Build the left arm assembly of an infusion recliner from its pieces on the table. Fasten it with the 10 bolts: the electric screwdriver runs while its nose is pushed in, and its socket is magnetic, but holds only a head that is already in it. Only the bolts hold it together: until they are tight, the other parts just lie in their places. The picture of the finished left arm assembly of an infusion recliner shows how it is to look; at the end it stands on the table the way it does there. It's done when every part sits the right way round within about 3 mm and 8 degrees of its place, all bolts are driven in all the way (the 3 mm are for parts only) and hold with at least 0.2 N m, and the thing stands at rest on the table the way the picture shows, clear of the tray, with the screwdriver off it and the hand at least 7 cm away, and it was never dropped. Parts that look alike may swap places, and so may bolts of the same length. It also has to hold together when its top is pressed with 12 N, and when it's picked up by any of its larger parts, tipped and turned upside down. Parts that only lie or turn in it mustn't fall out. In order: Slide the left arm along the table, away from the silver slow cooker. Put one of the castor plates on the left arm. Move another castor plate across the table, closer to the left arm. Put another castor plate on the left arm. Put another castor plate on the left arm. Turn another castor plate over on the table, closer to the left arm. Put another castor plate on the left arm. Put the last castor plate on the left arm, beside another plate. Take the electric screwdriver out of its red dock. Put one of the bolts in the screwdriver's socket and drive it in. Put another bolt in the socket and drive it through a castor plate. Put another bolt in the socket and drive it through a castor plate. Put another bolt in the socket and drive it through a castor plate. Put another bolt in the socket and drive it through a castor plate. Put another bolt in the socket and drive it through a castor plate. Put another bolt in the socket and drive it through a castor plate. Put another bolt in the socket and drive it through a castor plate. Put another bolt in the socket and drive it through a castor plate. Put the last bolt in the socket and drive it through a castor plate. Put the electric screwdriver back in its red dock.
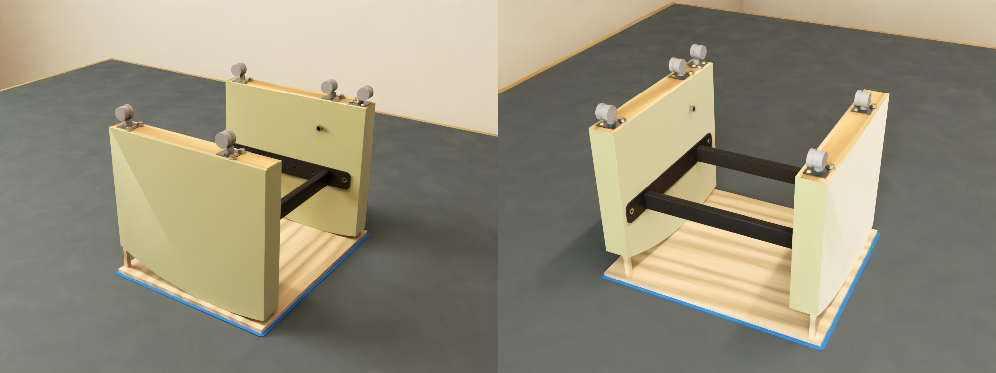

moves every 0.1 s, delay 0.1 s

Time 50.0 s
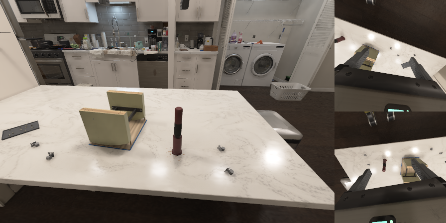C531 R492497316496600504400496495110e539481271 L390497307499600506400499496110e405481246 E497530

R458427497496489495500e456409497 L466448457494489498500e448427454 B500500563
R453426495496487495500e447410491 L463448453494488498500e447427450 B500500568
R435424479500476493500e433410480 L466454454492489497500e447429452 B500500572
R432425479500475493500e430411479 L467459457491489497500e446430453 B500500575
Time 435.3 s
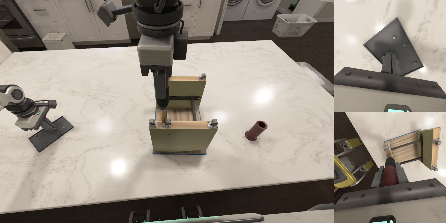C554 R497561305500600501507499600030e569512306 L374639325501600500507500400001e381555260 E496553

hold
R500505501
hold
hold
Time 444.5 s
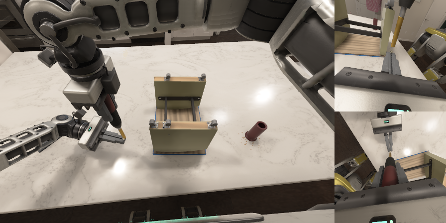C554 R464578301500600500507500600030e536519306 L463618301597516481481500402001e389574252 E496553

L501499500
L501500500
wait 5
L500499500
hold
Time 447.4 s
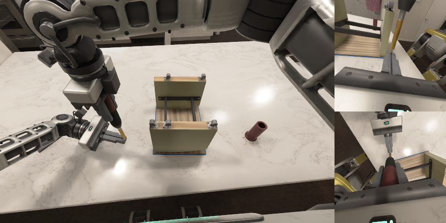C554 R464578301500600500507500600030e536519306 L464617301597517482481500402001e388574252 E496553

L500496500
L501497500
L502498500
R500499500500494500500
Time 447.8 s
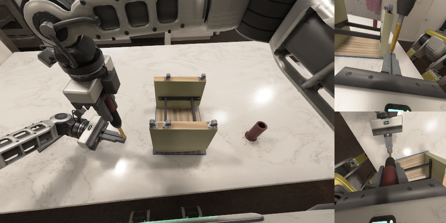C554 R464578301500600500507500600030e536519306 L464616301597517482481500402001e388573251 E496553

R500500500500486500500 L501498500
R500500500500482500500
R500500500500481500500
R500499500500480500500
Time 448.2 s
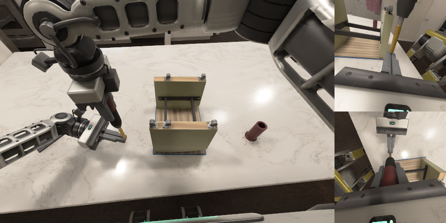C554 R464578301500600500486500599030e536519306 L464615301597517482481500402001e388573251 E496553

R500499500500480500500
R500500500500481501500
R500500500500481501500
R500499500500481500500
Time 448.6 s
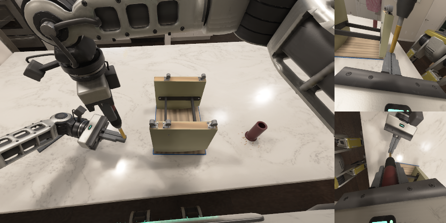C554 R464578301500600500457500590030e536520306 L464615301597517482481500402001e388573251 E496553

R500499500500481500500
R500499500500481500500 L500500500500500501500
R500499500500481500500
R500499500500481501500
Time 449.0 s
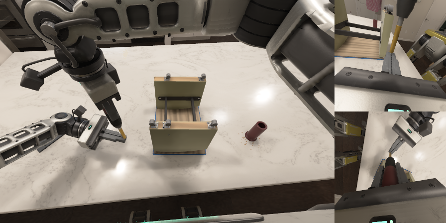C554 R464578301500600500433500574030e536521306 L464615301597518482481500402001e387573251 E496553

R499499500500481501500 L500500500500500501500
R499499500500481500500
R500499499501482500500
R500499499500493501500 L500500499500500501500
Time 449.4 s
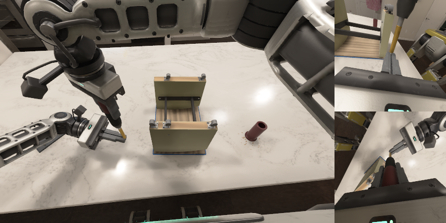C554 R464578301501600500414501551030e536522306 L464615301597519482481500402001e387573251 E496553

R500499500500508501500 L500499499
R500499500500517500500 L500499500501500501500
R500499500500520500500
R500499500500520500500 L500500500500500501500
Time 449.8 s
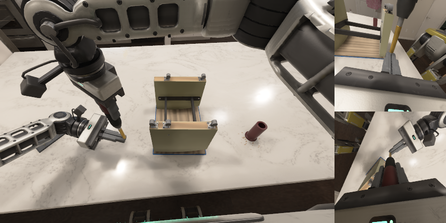C554 R464578301500600500421500562030e536522306 L464615301596520482481500402001e387572251 E496553

R500499500500519500500
R500500500500519500500 L500500500500500501500
R500500500500519500500
R500499500500519500500 L500500500500500501500
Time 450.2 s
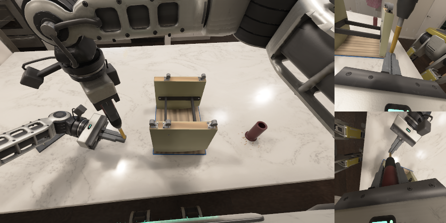C554 R464578301500600500443500582030e536521306 L464615301596522482481500402001e386572251 E496553

R500499500500519500500
R500499500500519500500 L499500500501500501500
R500499500500519500500
R500499500500519500500 L500499501500500501500
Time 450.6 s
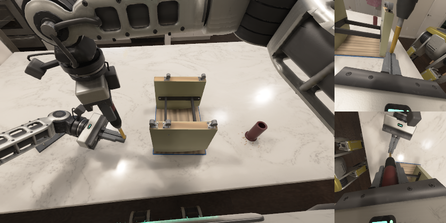C554 R464578301500600500470500595030e536520306 L464615301596523482481500402001e386571251 E496553

R500499500500519500500 L500500500
R500499500500519500500
R500499500500519500500 L499500500
R500499500500513500500 L499500500500500501500
